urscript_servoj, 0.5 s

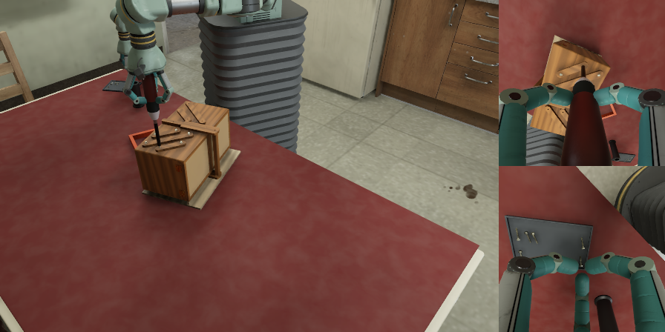R joints 68 39 -85 99 -139 100 83, 489 -201 75, 0 0 -100, -58 81 0, 11, tips 0 -14 133, 12 7 133, -12 7 133. L joints 116 59 -117 56 -115 113 -33, 517 578 325, 1 2 -100, 99 17 1, 26, tips 0 23 132, 18 -9 132, -17 -8 132. Torso joints 399. Base. Camera 634 1547 835, -29 -74 -61, -93 37 -1
servoj([1.1893, 0.6887, -1.4839, 1.7234, -2.4271, 1.7519, 1.4466]) # right
rq_move(235) # right
set_thumb([0.000, -0.014, 0.133]) # right
set_index([0.012, 0.007, 0.133]) # right
set_middle([-0.012, 0.007, 0.133]) # right
servoj([2.0162, 1.0298, -2.0422, 0.9751, -2.0033, 1.9733, -0.5835]) # left
rq_move(209) # left
set_thumb([0.000, 0.023, 0.132]) # left
set_index([0.018, -0.009, 0.132]) # left
set_middle([-0.017, -0.008, 0.132]) # left
set_torso([0.399])
set_base([0.000, 0.000, 0.0000])

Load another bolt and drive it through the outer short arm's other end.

servoj([2.0104, 1.0170, -2.0441, 0.9482, -1.9989, 1.9768, -0.6004]) # left
rq_move(235) # left
set_thumb([0.000, 0.007, 0.121]) # left
set_index([0.000, 0.002, 0.117]) # left
set_middle([0.001, 0.002, 0.118]) # left
set_base([0.000, 0.000, 0.0005])
